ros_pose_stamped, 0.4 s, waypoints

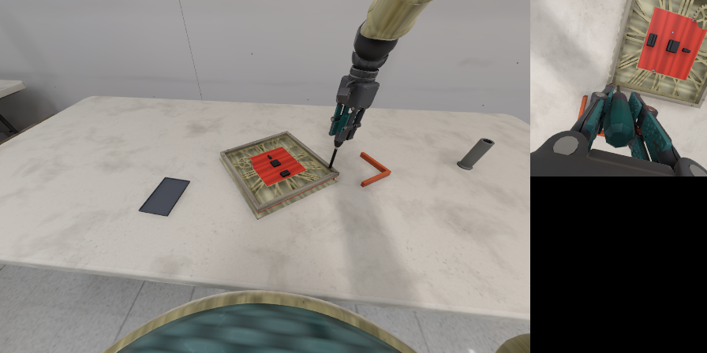R 666 -164 943, -3 5 -100, 83 55 0, 27. Base. Head 6 44. Camera 131 9 1259, 71 8 -70, 11 -99 0
pose: {position: {x: 0.6660, y: -0.1638, z: 0.9433}, orientation: {x: -0.474, y: -0.880, z: -0.014, w: 0.027}}
gripper: {position: 0.0270}
base: {forward: 0.0000, left: 0.0000, turn_left: 0.000}
head: {pan: 0.109, tilt: 0.775}

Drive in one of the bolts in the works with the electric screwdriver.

pose: {position: {x: 0.6662, y: -0.1640, z: 0.9451}, orientation: {x: -0.474, y: -0.880, z: -0.014, w: 0.031}}
gripper: {position: 0.0013}
base: {forward: 0.0001, left: 0.0000, turn_left: 0.000}
